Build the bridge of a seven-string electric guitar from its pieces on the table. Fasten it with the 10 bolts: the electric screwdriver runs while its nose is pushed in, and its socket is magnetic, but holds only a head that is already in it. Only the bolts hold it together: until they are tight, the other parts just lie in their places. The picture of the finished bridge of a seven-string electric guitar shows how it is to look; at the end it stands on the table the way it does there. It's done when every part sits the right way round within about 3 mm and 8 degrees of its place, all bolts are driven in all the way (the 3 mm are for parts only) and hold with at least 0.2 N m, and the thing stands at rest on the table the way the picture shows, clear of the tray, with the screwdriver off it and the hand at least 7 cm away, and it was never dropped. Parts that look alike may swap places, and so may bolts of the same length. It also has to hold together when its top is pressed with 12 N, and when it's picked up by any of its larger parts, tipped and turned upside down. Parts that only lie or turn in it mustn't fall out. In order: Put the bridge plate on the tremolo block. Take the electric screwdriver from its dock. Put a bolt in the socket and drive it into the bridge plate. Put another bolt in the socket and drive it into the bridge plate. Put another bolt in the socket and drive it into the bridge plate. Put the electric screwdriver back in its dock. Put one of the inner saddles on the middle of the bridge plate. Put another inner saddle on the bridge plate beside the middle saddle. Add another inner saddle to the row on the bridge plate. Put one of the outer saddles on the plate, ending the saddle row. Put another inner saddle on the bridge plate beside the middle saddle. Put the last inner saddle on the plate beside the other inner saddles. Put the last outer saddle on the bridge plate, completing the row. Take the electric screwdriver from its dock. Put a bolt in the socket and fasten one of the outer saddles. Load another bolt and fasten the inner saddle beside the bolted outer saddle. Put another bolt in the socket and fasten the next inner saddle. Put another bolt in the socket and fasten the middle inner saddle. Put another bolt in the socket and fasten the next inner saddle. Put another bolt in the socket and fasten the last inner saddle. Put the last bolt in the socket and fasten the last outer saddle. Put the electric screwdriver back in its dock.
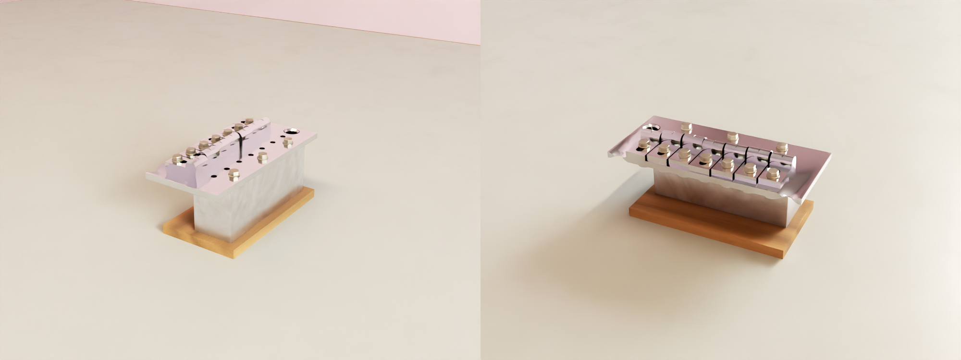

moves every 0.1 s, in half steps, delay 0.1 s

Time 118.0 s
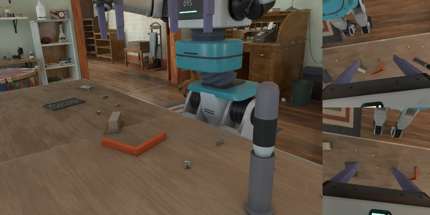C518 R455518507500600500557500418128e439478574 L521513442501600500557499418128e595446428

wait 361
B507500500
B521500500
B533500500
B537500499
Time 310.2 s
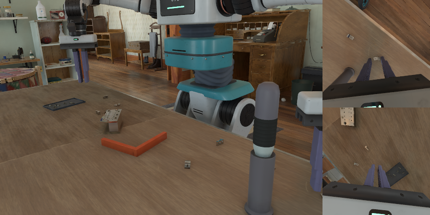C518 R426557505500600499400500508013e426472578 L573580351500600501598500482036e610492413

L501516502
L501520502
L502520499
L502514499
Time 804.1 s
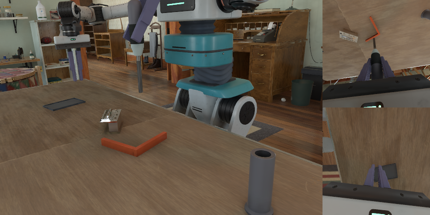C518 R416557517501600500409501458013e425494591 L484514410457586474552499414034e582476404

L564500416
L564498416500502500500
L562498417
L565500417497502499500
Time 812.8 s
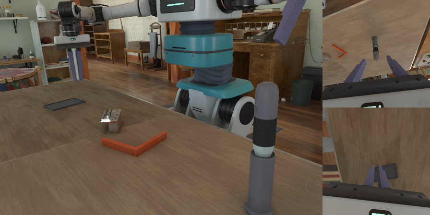C518 R416557517501600500409501458013e425494591 L555515352455586477545499411080e627483425

hold
hold
hold
hold
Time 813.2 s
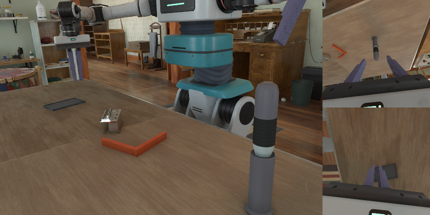C518 R416557517501600500409501458013e425494591 L555515352455586477545499411080e627483425

hold
hold
hold
hold
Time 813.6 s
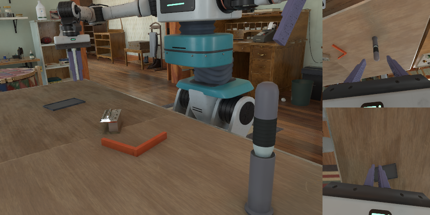C518 R416557517501600500409501458013e425494591 L555515352455586477545499411080e627483425

done
